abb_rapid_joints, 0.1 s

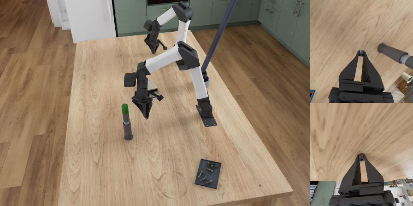R joints -47 -10 139 30 90 0, 230 -484 15, 25 -27 -93, 74 68 0, 14. L joints 10 16 101 59 110 -51, 397 330 76, 12 33 -94, 85 45 27, 14. Camera 510 1535 1064, -11 -79 -60, -99 16 -4
T_ROB_R: MoveAbsJ [-47.5,-10.2,139.0,29.7,89.8,-0.1], vmax, fine, tool0;
T_ROB_R: g_MoveTo 14.3;
T_ROB_L: MoveAbsJ [10.4,16.1,101.3,58.8,110.2,-50.8], vmax, fine, tool0;
T_ROB_L: g_MoveTo 14.4;

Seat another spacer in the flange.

T_ROB_R: g_MoveTo 9.5;
T_ROB_L: MoveAbsJ [14.8,12.8,104.2,53.8,107.9,-45.0], vmax, fine, tool0;
T_ROB_L: g_MoveTo 9.5;
